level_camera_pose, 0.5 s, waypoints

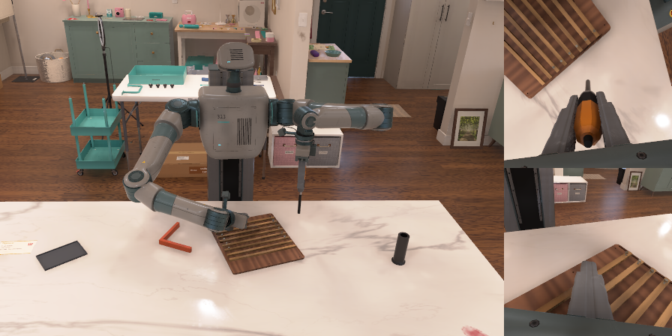R -6 968 1487, 36 46 81, 91 1 -41, 0. L 206 808 1479, 1 100 -1, 19 0 98, 27. Base. Camera 1775, 1 45 89, 100 -3 0
R499742622536546581591501459000 L551702620501600499519500598027 B500500500

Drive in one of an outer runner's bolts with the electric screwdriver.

R498742622536547581591500459000 L530706632500600500524500597017
